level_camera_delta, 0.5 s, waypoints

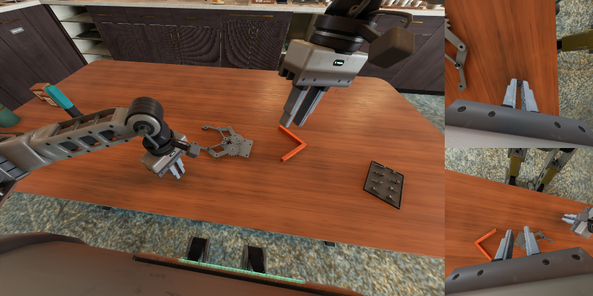R 140 196 225, -14 98 -16, -95 -18 -27, 23. L -133 398 219, 7 100 -3, -53 2 -85, 11. Base. Head 8 52. Camera 1228, 0 79 62, 100 0 0

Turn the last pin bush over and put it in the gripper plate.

R494540497462542526500 L560477580480487446489 B500500500 E500500
